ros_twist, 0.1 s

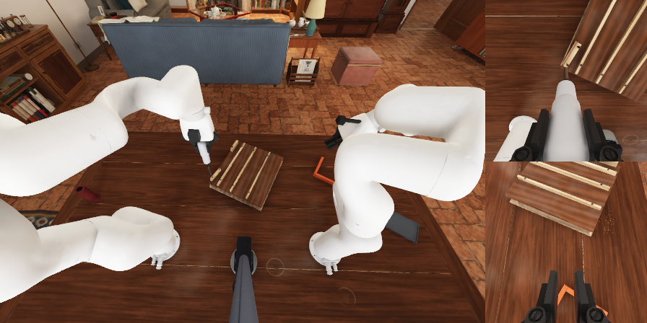R 415 -354 250, 0 64 -77, 100 0 0, 17. L 343 163 298, 0 0 -100, 0 -100 0, 34. Camera -87 2 799, 59 2 -81, 3 -100 0

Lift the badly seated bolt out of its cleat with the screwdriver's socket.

right_twist: {linear: {x: 0.000, y: 0.000, z: 0.000}, angular: {x: 0.00, y: 0.00, z: 0.00}}
right_gripper: {position: 0.017}
left_twist: {linear: {x: 0.000, y: -0.010, z: -0.011}, angular: {x: 0.00, y: 0.00, z: 0.00}}
left_gripper: {position: 0.000}
